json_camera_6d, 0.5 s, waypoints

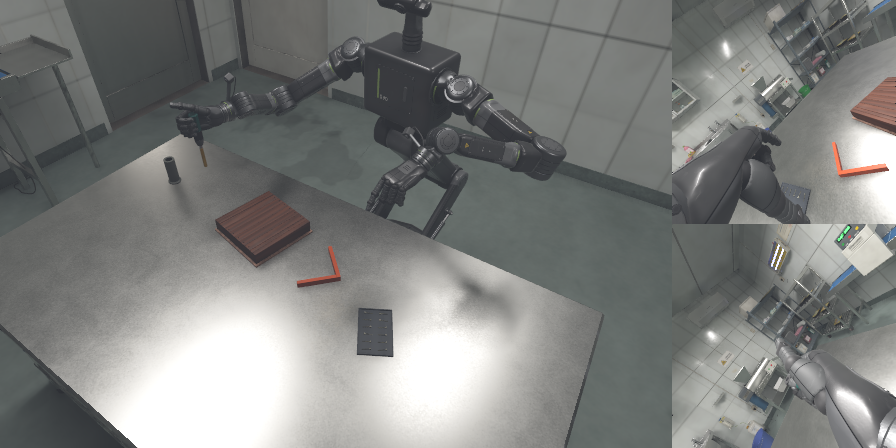R -436 -276 1318, -16 66 -73, -99 -11 12, 0, tips 65 95 79, 22 49 76, 5 45 75, -12 43 73, -29 48 75. L 132 -51 1212, -26 81 52, 79 -13 60, 72, tips 15 12 123, 15 -106 123, 6 -44 75, -10 -40 66, -21 -39 60. Base. Camera 1059, 1 -73 -68
{"right": {"position": [-0.436, -0.276, 1.318], "rotation": [0.002, -0.742, -0.671, -0.987, -0.109, 0.118], "gripper": 0.000, "thumb": [0.065, 0.095, 0.079], "index": [0.022, 0.049, 0.076], "middle": [0.005, 0.045, 0.075], "ring": [-0.012, 0.043, 0.073], "little": [-0.029, 0.048, 0.075]}, "left": {"position": [0.132, -0.051, 1.212], "rotation": [-0.558, -0.568, 0.606, 0.787, -0.129, 0.604], "gripper": 0.072, "thumb": [0.015, 0.012, 0.123], "index": [0.015, -0.106, 0.123], "middle": [0.006, -0.044, 0.075], "ring": [-0.010, -0.040, 0.066], "little": [-0.021, -0.039, 0.060]}, "base": [0.000, 0.000, 0.000]}

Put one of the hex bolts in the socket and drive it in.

{"right": {"position": [-0.437, -0.254, 1.337], "rotation": [0.000, -0.739, -0.674, -0.987, -0.109, 0.119], "gripper": 0.000, "thumb": [0.065, 0.095, 0.079], "index": [0.022, 0.049, 0.074], "middle": [0.005, 0.046, 0.072], "ring": [-0.012, 0.044, 0.070], "little": [-0.029, 0.048, 0.075]}, "left": {"position": [0.132, -0.030, 1.230], "rotation": [-0.558, -0.568, 0.605, 0.786, -0.128, 0.604], "gripper": 0.072, "thumb": [0.015, 0.012, 0.123], "index": [0.016, -0.106, 0.124], "middle": [0.006, -0.043, 0.075], "ring": [-0.010, -0.040, 0.066], "little": [-0.021, -0.039, 0.060]}, "base": [0.000, 0.000, 0.000]}
